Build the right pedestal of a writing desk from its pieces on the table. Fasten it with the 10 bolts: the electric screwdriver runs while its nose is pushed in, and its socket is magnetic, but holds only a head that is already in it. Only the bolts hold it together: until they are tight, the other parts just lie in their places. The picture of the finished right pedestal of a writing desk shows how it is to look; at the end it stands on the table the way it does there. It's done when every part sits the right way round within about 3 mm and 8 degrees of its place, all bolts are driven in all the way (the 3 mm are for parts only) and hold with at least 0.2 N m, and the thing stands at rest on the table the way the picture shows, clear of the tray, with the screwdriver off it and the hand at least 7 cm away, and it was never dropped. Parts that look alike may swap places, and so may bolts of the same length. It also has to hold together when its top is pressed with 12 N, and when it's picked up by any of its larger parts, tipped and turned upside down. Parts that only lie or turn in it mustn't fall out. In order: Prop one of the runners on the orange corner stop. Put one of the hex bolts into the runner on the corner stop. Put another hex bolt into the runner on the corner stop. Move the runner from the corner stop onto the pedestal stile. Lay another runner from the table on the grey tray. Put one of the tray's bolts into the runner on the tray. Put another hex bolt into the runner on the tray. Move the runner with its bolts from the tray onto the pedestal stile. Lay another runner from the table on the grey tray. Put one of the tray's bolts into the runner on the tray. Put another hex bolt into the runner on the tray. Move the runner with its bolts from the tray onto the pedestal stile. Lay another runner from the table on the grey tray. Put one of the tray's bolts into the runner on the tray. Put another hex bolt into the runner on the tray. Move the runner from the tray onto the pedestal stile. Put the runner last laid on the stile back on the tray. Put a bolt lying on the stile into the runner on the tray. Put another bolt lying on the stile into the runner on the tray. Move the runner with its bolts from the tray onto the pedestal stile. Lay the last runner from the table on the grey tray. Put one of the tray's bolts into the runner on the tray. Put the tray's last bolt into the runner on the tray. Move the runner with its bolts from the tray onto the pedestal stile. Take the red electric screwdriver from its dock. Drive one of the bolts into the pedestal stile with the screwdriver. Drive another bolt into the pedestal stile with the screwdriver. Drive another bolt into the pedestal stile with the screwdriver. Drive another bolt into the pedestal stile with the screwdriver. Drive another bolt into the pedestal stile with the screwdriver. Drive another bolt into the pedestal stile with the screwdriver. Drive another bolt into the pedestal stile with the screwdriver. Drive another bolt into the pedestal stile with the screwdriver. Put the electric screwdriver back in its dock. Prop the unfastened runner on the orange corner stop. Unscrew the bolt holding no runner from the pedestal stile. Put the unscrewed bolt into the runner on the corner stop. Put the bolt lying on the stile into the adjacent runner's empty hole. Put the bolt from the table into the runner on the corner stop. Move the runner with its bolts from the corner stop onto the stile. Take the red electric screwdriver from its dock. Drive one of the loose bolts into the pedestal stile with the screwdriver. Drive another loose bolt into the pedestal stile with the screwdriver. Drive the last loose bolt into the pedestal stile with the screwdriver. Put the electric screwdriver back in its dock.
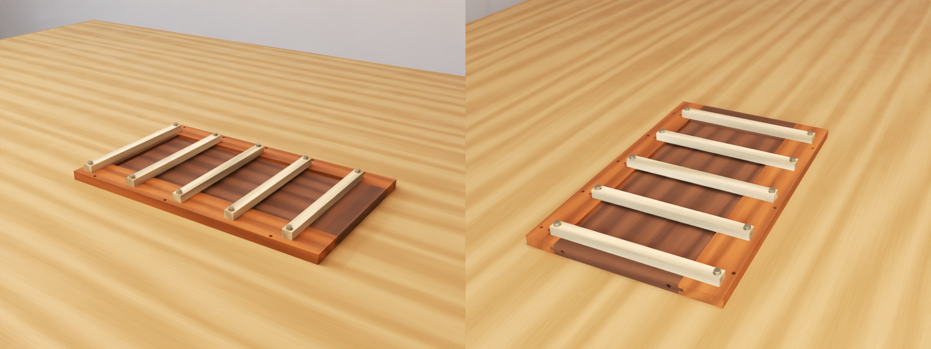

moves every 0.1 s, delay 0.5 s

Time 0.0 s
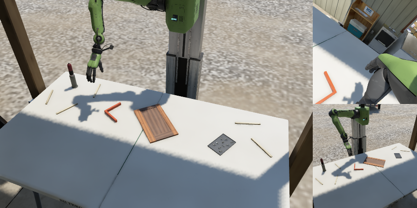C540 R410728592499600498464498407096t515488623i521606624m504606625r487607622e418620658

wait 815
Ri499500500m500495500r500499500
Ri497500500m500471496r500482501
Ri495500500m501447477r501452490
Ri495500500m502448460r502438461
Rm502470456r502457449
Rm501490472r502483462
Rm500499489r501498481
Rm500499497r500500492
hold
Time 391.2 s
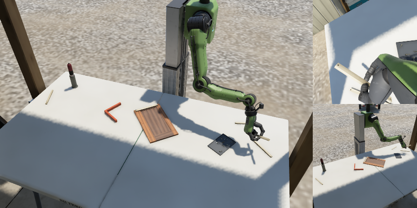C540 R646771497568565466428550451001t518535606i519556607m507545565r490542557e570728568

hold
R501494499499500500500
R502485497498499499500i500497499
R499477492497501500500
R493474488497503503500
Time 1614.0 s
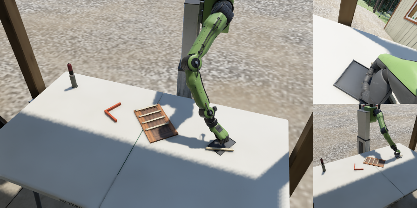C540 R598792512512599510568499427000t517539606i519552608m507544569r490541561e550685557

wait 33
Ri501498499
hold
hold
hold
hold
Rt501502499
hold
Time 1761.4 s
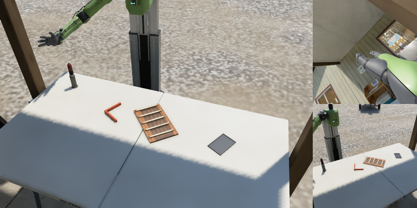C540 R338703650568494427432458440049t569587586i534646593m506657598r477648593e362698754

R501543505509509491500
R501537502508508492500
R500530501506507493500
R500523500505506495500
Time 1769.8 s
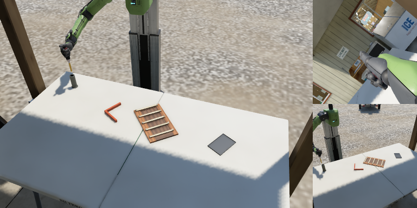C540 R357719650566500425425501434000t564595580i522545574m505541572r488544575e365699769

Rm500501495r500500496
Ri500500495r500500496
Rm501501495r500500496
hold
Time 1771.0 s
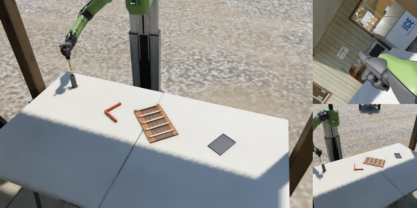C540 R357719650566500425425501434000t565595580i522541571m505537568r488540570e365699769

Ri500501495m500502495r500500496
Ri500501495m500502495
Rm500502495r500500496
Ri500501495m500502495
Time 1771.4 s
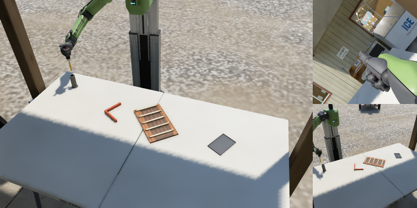C540 R357719650566500425425501434000t565595580i522540570m505536567r488539569e365699769

Rm500502494r500500496
Ri501501495
Ri501501494r500501496
Rm501502494r500501496
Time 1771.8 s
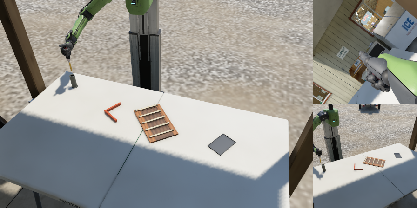C540 R357719650566500425425501434000t565595580i522539569m505536565r488537568e365699769

hold
Ri500502494r500501496
Rm500503494r500501496
hold
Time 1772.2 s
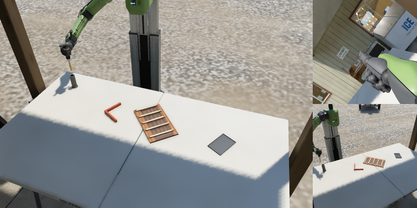C540 R357719650566500425425501434000t565595580i522538568m504535564r488536567e365699769

Ri500502494m500503494r500501496
Rr500501496
hold
Rm501503494r500501496
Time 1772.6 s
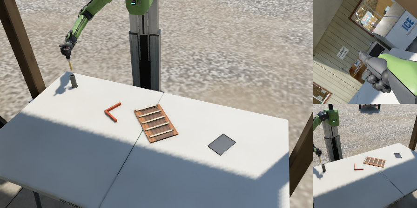C540 R357719650566500425425501434000t565595580i522537567m505534563r488535565e365699769

Ri500502494r500501496
hold
Rr500501496
Rm500503495r500501496
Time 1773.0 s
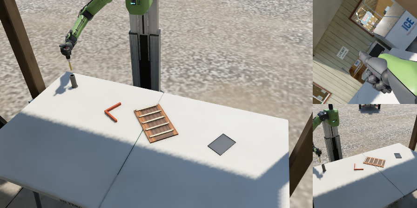C540 R357719650566500425425501434000t565595580i522537566m505533562r488535564e365699769

hold
Ri501502494r500501496
hold
Rr500501496
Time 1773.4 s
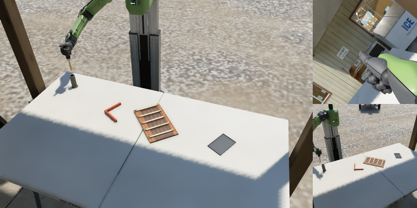C540 R357719650566500425425501434000t565595580i522536565m505533561r488534563e365699769

Rr500502495
hold
hold
Rr500502495
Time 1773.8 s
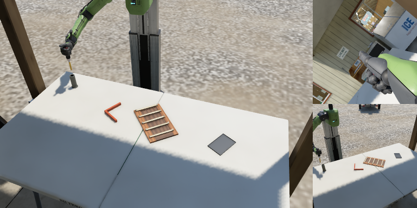C540 R357719650566500425425501434000t565595580i522535565m505532560r488533562e365699769

hold
hold
hold
hold
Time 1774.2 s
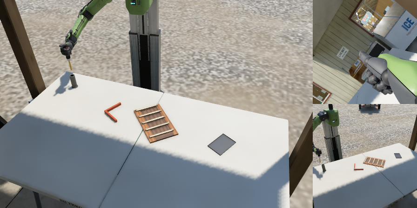C540 R357719650566500425425501434000t566595580i522535564m505532560r488533562e365699769

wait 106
R500497501501499502500
R499493502502498504500
R494498506504498506500
R486508511507500508500
R479517516509502509500
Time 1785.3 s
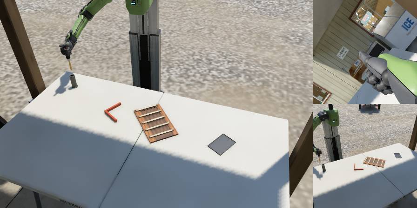C540 R357719650566500425425501434000t566595580i522535564m505532559r488532561e365699769

R475523519511503509500
R474526521511504509500
R475527521511504509500
R478524520510504509500
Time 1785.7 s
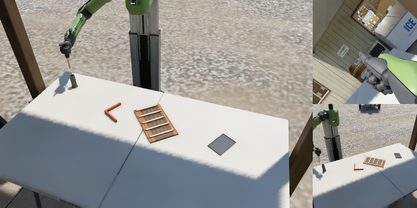C540 R355719652567508426426499433000t566595580i522535564m505532559r488532561e361694770

R480520518509504508500
R484516515507503506500
R489512511505502504500
R494507507504501503500
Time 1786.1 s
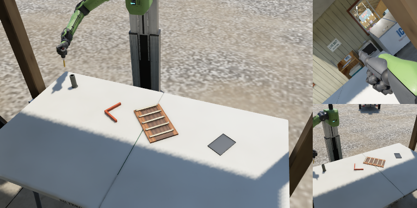C540 R344730660561527426423499436000t566595580i522535564m505532559r488532561e358688773

hold
hold
hold
hold
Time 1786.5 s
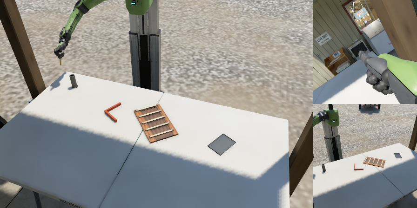C540 R335739668554541427420498440000t566595580i522535564m505532559r488532561e358686775

hold
R502499499 B502500504
R505498497 B506500512
R510496493500499501500 B511500522
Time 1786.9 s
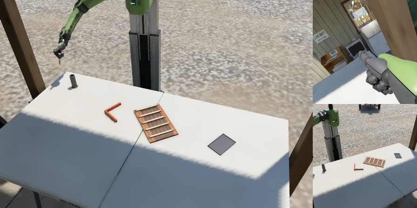C540 R334741669553544427420498441000t566595580i522535564m505532559r488532561e357686775

R514495489 B515500532
R517493488500498502500 B520501541
R517493490499498502500 B524501549
R516494492 B527501555
R514494494500499501500 B530502561
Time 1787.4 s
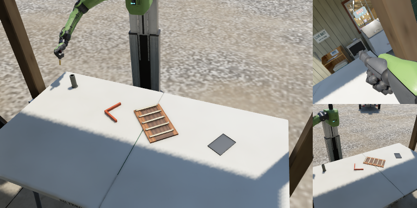C540 R336740666554543428421498439000t566595580i522535564m505532559r488532561e357686772

R514494496499498501500 B534502568
R513495497 B536502572
R511496497500499501500 B538503576
R509496499 B539503580
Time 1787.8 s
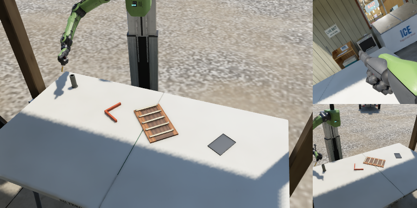C540 R358737634565543437432496427000t566595580i522535564m505532559r488532561e356687742

R507496500499499501500 B540503580
R504498501 B540503580
R503498501 B540503579
R501499501 B539503577
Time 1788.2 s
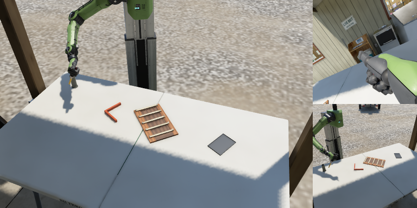C540 R391735598577542453450495414000t566595580i522535564m505532559r488532561e362687702

R499500501 B537503575
R497500500501501501500 B535503570
R495501500 B533502564
R492502498501501501500 B529502558
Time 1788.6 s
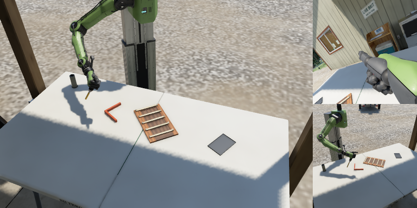C540 R434735565587542473474493404000t566595580i522535564m505532559r488532561e379687659

R490503497 B526502553
R490502496501501501500 B522502545
R489503495501502501500 B518501535
R486504494501502501500 B514501527
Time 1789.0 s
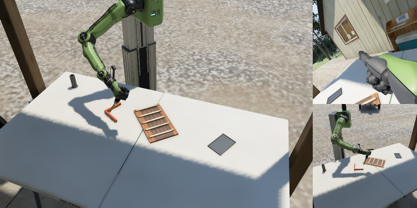C540 R477735545590542493495494400000t566595580i522535564m505532559r488532561e402687625

R484505494501502501500 B510501519
R483505493 B505501510
R483505493501502501500
R485504494
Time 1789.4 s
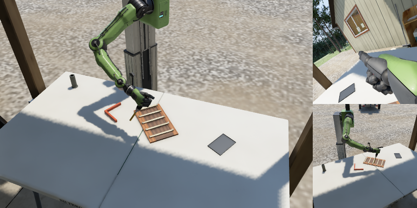C540 R506737535590543507509496401000t566595580i522535564m505532559r488532561e420686606

R490502497500501501500
R496501498r500502496
hold
hold
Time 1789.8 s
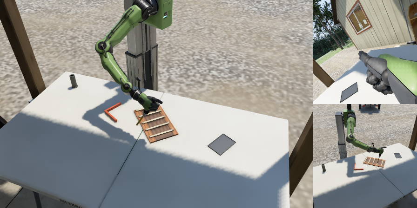C540 R509739529590543509511498401000t566595580i522535564m505532559r488532561e425686602

hold
R499499500
hold
hold
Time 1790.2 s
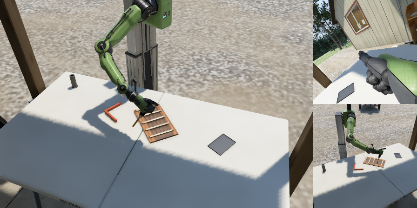C540 R505741528590543508510498401000t566595580i522535564m505532559r488532561e425686602

B500500500
hold
R500499501
hold
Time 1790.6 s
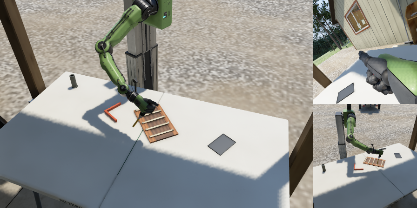C540 R505741528590543508510498401000t566595580i522535564m505532559r488532561e425686602

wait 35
R502499506500498501500
R505499514501496501500
R508499525502492500500
R510499536503489500500
R511497543503486500500
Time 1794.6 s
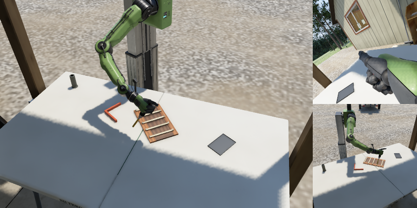C540 R505741528590543509510498401000t566595580i522535564m505532559r488532561e425686602

R512495546504485499500
R511494548504485497500
R509493549504485496500
R506491548504485495500
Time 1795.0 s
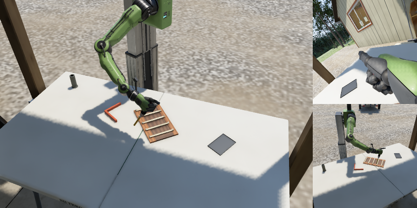C540 R508741536589543517519500402000t566595580i522535564m505532559r488532561e423683602

R504491543504487495500
R502494525502493497500
R500497508
R500499501500499500500
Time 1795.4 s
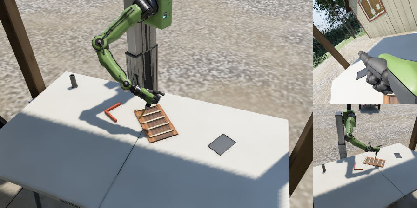C540 R513739557584538538540505408000t566595580i522535564m505532559r488532561e420679603

hold
hold
R500500500
hold
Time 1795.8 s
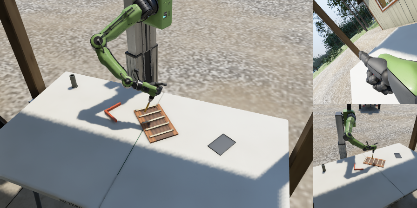C540 R514736572580531552552506415000t566595580i522535564m505532559r488532561e418678605

R501500507500499499500
R502501516501499496500
R504501527502500492500
R505500536503500489500
R505500540504502486500
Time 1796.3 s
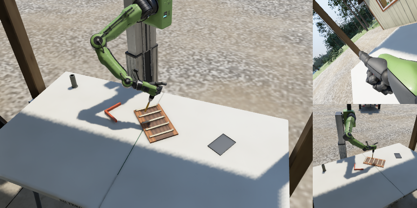C540 R514736572580530552553506415000t566595580i522535564m505532559r488532561e418678605

R504500540504504485500
R503501536504507486500
R503501532504508488500
R503502524503508491500
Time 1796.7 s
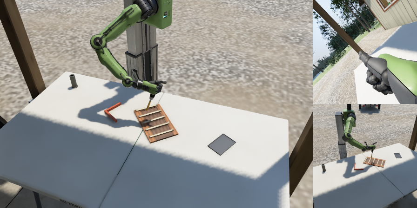C540 R515736581582521553554503416000t566595580i522535564m505532559r488532561e417684613

R503504515502507494500
R502506507501505497500r500502496
R501508501500504499500
R500506499
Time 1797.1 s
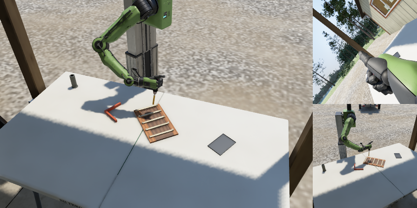C540 R517735595588502548548498412000t566595580i522535564m505532559r488532561e416694628

hold
hold
hold
hold
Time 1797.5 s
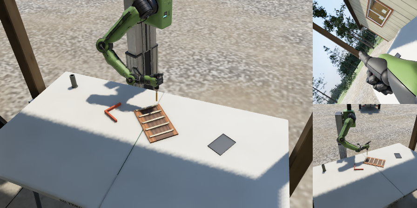C540 R518736603592490538538497408000t566595580i522535564m505532559r488532561e419701642

hold
hold
hold
hold
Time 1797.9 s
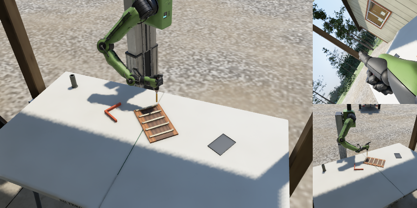C540 R518738602593490537536497407000t566595580i522535564m505532559r488532560e420703643

hold
hold
R501500500500501501500
hold
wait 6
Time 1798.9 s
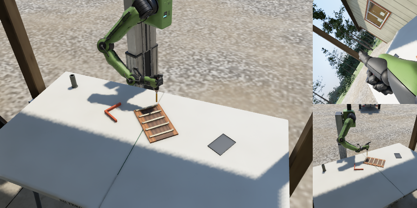C540 R518738602593490536536497407000t566595580i522535564m505532559r488532560e420703643

hold
hold
hold
R500501500500500500500
R499506497500502499500
R500511495501504498500
R500509496
R501504499500501500500
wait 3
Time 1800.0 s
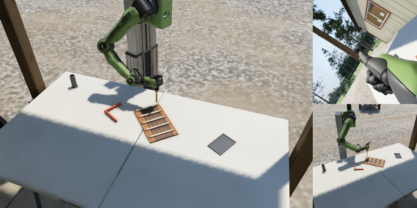C540 R517739601594489534534497406000t566595580i522535564m505532559r488532560e422705645

hold
hold
hold
hold
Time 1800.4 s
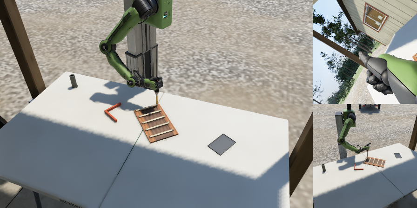C540 R517741600594488531531497405000t566595580i522535564m505532559r488532560e423706645

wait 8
R500501500500500500500
hold
hold
R500501501
R500502501500501500500
hold
Rr500502496
hold
